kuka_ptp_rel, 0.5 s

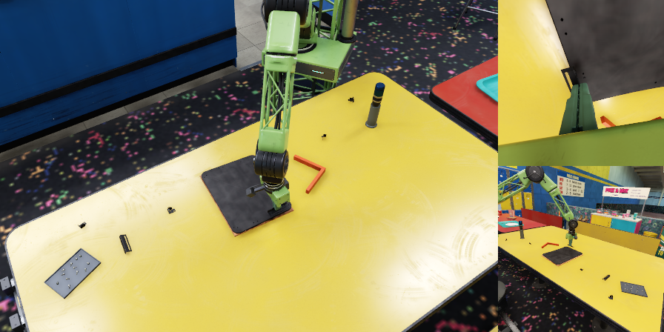R joints -14 53 92 7 38 46, 893 228 796, -8 6 -99, -61 -79 0, 1. Torso joints 630. Base. Camera 1728 532 1971, -61 -30 -73, -41 91 -3

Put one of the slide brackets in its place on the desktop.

PTP_REL {A1 -0.09, A2 0.61, A3 0.10, A4 0.11, A5 -0.70, A6 -0.07}
GRIP(0.1)
